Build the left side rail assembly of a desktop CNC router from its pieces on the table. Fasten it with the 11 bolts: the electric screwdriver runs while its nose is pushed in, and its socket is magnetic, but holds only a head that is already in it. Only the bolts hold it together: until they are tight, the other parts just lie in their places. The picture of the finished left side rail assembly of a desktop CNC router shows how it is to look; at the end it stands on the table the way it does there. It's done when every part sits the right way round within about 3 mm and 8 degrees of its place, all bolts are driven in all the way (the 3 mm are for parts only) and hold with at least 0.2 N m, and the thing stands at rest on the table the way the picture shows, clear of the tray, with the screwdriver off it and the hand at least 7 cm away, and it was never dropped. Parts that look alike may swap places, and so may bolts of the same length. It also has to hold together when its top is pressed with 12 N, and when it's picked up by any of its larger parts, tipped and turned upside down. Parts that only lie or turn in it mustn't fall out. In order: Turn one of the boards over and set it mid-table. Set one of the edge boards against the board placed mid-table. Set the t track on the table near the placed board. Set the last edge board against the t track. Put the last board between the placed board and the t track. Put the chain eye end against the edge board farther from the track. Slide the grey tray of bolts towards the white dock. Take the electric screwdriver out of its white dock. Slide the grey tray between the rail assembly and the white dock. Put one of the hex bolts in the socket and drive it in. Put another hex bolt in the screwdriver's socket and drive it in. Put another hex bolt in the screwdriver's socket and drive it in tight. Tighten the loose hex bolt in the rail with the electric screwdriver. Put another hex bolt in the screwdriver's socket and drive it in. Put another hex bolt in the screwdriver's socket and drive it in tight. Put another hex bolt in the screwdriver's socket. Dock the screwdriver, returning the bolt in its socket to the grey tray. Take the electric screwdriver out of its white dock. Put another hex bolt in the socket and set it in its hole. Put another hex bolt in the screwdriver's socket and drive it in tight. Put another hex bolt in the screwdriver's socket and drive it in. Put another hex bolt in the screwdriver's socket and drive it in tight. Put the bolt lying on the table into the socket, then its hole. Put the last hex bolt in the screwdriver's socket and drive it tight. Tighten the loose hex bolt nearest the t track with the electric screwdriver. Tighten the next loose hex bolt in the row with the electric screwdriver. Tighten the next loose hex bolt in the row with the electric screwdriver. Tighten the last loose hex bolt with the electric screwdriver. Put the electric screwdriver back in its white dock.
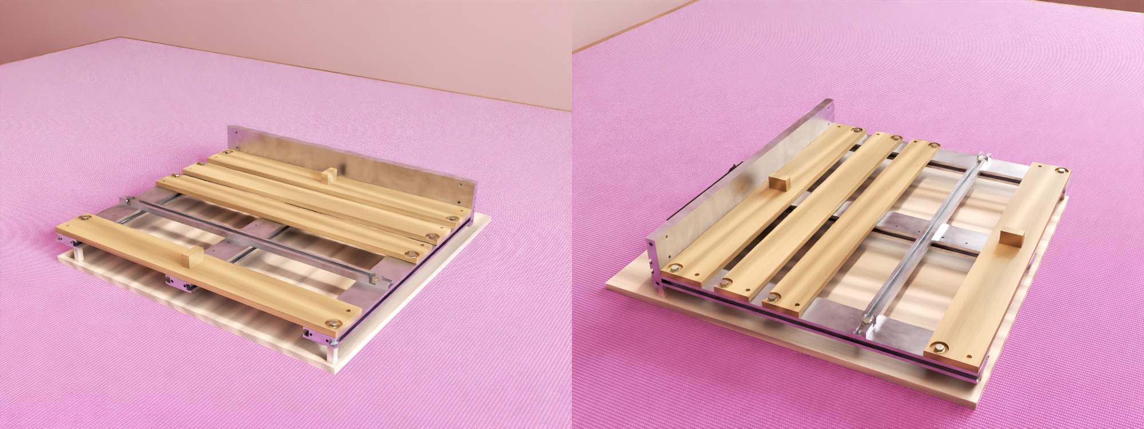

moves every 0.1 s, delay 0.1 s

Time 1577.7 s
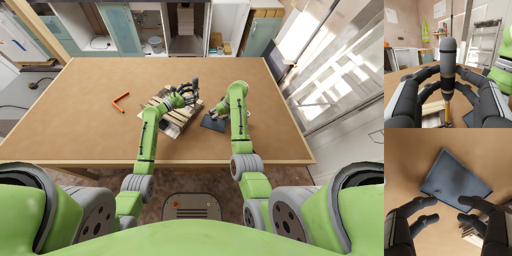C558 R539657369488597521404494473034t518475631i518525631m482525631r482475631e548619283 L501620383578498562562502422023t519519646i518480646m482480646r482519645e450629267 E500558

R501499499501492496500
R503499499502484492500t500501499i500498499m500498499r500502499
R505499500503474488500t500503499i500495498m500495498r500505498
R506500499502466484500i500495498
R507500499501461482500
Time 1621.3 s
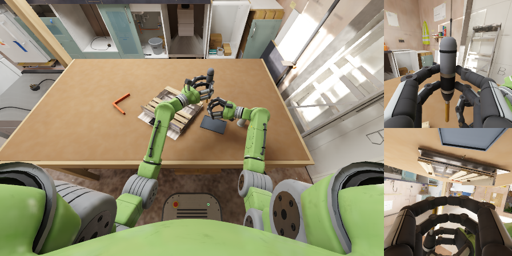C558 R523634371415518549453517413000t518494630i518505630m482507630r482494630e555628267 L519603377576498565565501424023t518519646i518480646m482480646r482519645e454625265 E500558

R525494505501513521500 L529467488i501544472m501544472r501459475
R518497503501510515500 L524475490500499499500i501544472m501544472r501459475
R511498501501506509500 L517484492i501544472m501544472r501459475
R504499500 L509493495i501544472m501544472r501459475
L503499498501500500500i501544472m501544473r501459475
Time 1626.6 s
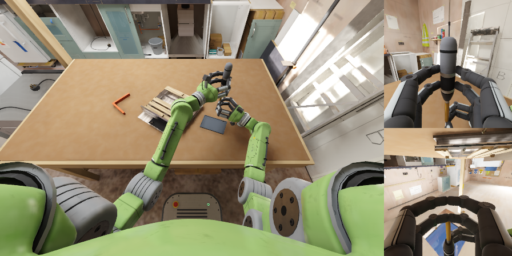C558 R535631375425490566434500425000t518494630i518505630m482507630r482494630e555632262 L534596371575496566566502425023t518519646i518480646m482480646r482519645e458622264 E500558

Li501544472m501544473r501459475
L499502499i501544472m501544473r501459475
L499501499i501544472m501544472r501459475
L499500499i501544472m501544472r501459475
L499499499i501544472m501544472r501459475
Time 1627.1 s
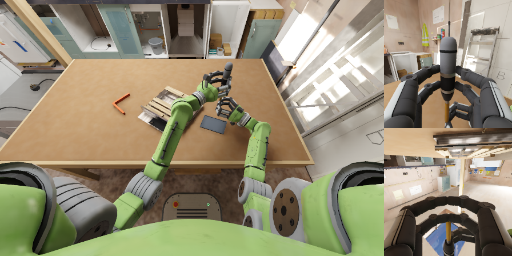C558 R535631375425490566434500425000t518494630i518505630m482507630r482494630e555632262 L534595372575497566566502425023t518519646i518480646m482480646r482519645e458621264 E500558

L499499499i501544472m501544473r501459475
Li501544472m501544472r501459475
Li501544472m501544472r501459475
Li501544472m501544472r501459475
Li501544472r501459475
Lt501470484i501544472r501459475
Li501544472m501544473r501459475
Rt500505497i500491495m500490494r500510494 Li501544472m501544473r501459475
Rt500504497i500493495m500491495r500508495 Li501544472r501459475
R500499498t500504498i500494496m500493496r500507496 Li501544472r501459475
R500502498t500503498i500495497r500506496 Li501544472r501459475
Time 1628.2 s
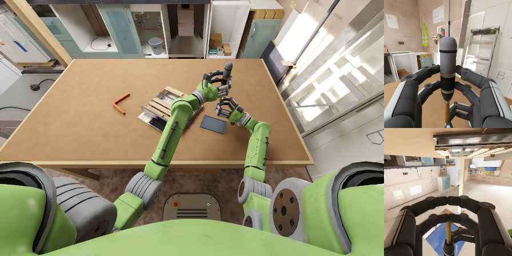C558 R535631375425490566434500425000t518494630i518505630m482507630r482494631e555631262 L534595372575497566566502425023t519519646i518480646m482480646r482519645e458621265 E500558

R500505498m500494496 Li501544472m501544473r501459475
R500509498m500495497r500505497 Li501544472r501459475
R500512498t500503498i500496497 Li501544472r501459475
R499514499i500496497r500504497 Li501544472r501459475
R499512499t500502499i500496498 Li501544472r501459475
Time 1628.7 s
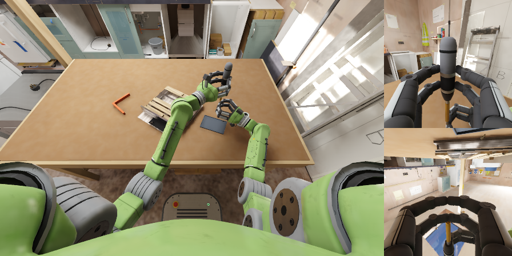C558 R536635374425489566434500425000t518494630i518505630m482507631r482494631e555632262 L534596372575498566566502425023t519519646i518480646m482480646r482519645e458621264 E500558

Li501544472m501544472r501459475
Rm500496498 Li501544472m501544472r501459475
Lt499470484i501544472m501544472r501459475
Rr500504498 Li501544472m501544472r501459475
Li501544472m501544472r501459475
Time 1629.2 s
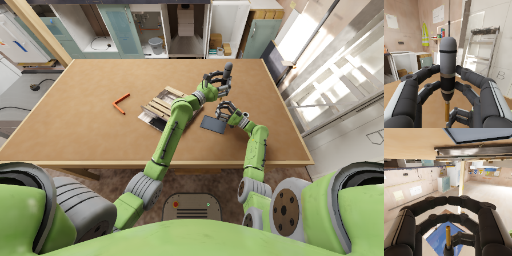C558 R535638374425490566434500425000t518493630i518506630m482507630r482494630e555633263 L534595372575497566566502425023t518519646i518480646m482480646r482519645e458621264 E500558

Li501544472m501544472r501459475
Li501544472r501459475
Ri500496498 Li501544472r501459475
Li501544472r501459475
Li501544472r501459475
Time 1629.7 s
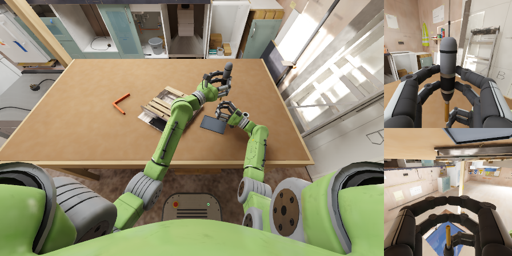C558 R535638374425490566434500425000t518493630i518506630m482507630r482494631e555633263 L534595372575497566566502425023t518519646i518480646m482480646r482519645e458621264 E500558

Li501544472r501459475
Li501544472r501459475
Li501544472r501459475
Lt501470484i501544472r501459475
Li501544472r501459475
Li501544472r501459475
Li501544472r501459475
Li501544472r501459475
Li501544472r501459475
Li501544472r501459475
Li501544472r501459475
Li501544472r501459475
Li501544472r501459475
Li501544472r501459475
L499498499i501544472r501459475
L499496500500505500500i501544472r501459475
L499493501500512500500i501544472r501459475
L499489502500519500500i501544472r501459475
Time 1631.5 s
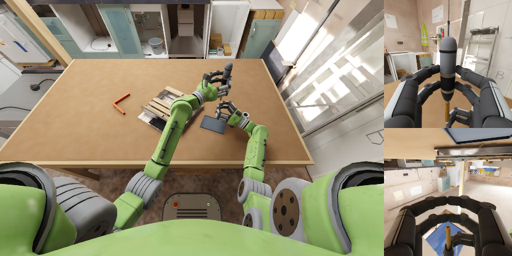C558 R535638374425490566434500425000t518493630i518506630m482507630r482494631e555633263 L534595372577497564564502423023t518519646i518480646m482480646r482519645e459621266 E500558

L498485502500523500500i501544472r501459475
L497486502500522500500i501544472m501544473r501459475
L497489501500517500500i501544472m501544473r501459475
L498493500500510500500i501544472r501459475
Li501544472r501459475
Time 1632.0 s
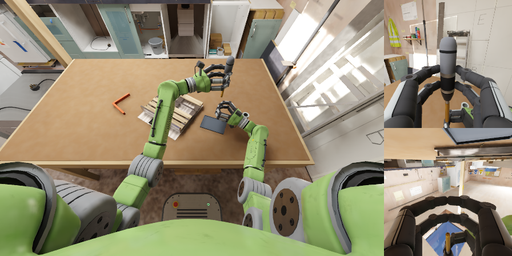C558 R535638374426490566434500425000t518493630i518506630m482507630r482494631e555633262 L534589373594497534534502406023t519519646i518480646m482480646r482519645e459617281 E500558

L499499498i501544472r501459475
Li501544472r501459475
Li501544472r501459475
Li501544472r501459475
Rm500495497r500505497 Li501544472r501459475
R500496499t500504497i500493496m500493496r500507496 Li501544472r501459475
R500493499 Li501544472r501459475
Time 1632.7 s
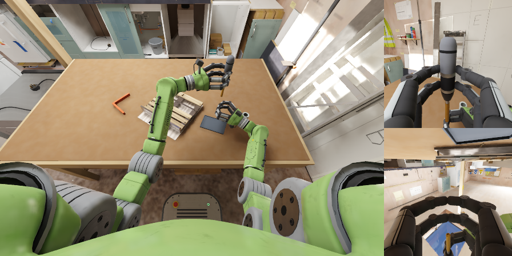C558 R535638374425490566434500425000t518493630i518506630m482507630r482494631e555633262 L534589373595498531531502405023t519519646i518480646m482480646r482519645e459616283 E500558

R500489498 Li501544472r501459475
R500485497 Li501544472r501459475
R500486498t500504498 Li501544472r501459475
R499489499 Li501544472m501544472r501459475
R498493500 Li501544472m501544472r501459475
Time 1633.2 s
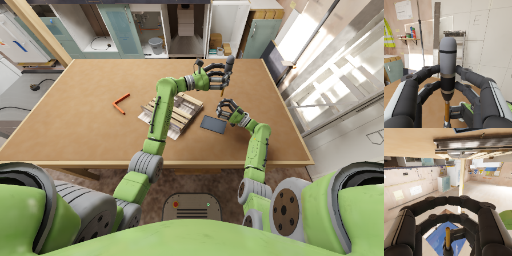C558 R536632374426490566434500425000t518494630i518505630m482507630r482494631e555632262 L534589373595498531531502405023t519519646i518480646m482480646r482519645e459616283 E500558

Li501544472r501459475
Li501544472r501459475
Li501544472r501459475
Li501544472r501459475
Li501544472m501544472r501459475
Li501544472m501544472r501459475
R500499499 Li501544472m501544472r501459475
Li501544472m501544472r501459475
Li501544472m501544472r501459475
Li501544472m501544472r501459475
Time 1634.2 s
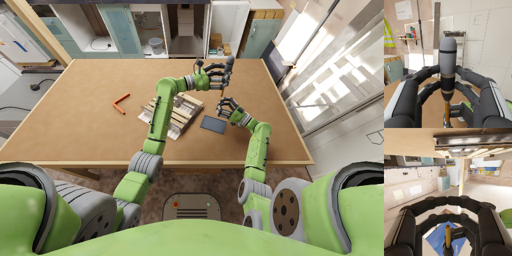C558 R536631374425490566434500425000t518494630i518505630m482507630r482494631e555632262 L534589373595498531531502405023t519519646i518480646m482480646r482519645e459616283 E500558

Li501544472m501544472r501459475
Li501544472m501544472r501459475
Li501544472m501544472r501459475
Li501544472m501544472r501459475
Li501544472m501544472r501459475
Li501544472m501544472r501459475
Li501544472m501544472r501459475
Li501544472m501544472r501459475
Li501544472m501544472r501459475
Li501544472m501544472r501459475
Li501544472m501544472r501459475
Lt499470484i501544472m501544472r501459475
Li501544472m501544472r501459475
L499500498i501544472m501544472r501459475
L499503498t500470484i501544472m501544472r501459475
L498506499i501544472m501544472r501459475
L498508499i501544472m501544472r501459475
